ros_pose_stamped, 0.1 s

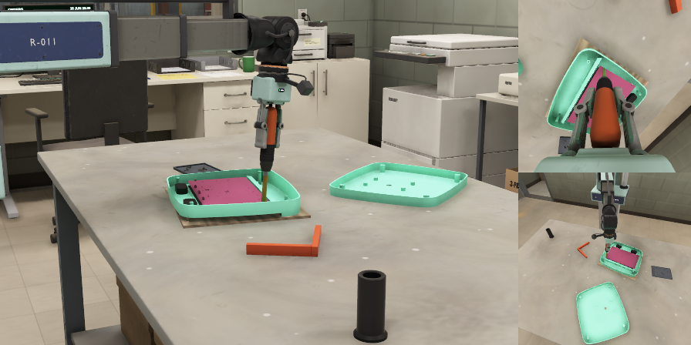R 715 194 164, -13 -5 -99, -90 -41 14, 30. Base. Camera 56 -1239 473, 40 89 -23, 91 -41 -1
pose: {position: {x: 0.7152, y: 0.1944, z: 0.1642}, orientation: {x: 0.837, y: -0.542, z: -0.039, w: 0.056}}
gripper: {position: 0.0296}
base: {forward: 0.0000, left: 0.0000, turn_left: 0.000}

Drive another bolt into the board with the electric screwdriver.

pose: {position: {x: 0.7206, y: 0.1942, z: 0.1581}, orientation: {x: 0.838, y: -0.543, z: -0.031, w: 0.053}}
gripper: {position: 0.0199}
